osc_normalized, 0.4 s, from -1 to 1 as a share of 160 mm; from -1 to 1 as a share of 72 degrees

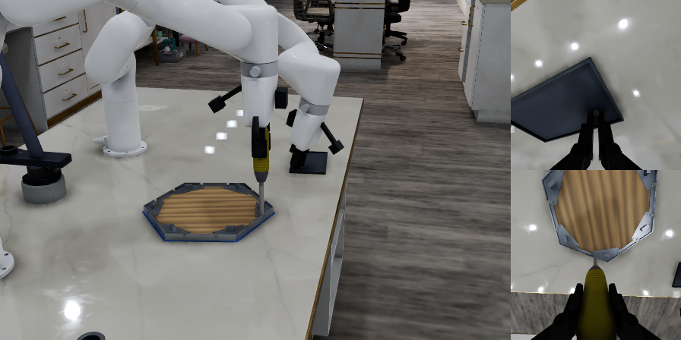R 550 -16 183, 1 0 -100, -4 100 0, 34. L 582 287 31, -25 11 -96, -38 -92 0, 7. Camera 814 -1153 620, -22 89 -39, 97 23 -2

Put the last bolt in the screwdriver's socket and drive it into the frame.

[0.000, -0.006, 0.036, 0.000, 0.000, 0.000, 0.99, 0.000, 0.000, 0.000, 0.000, 0.000, 0.000, 0.81]
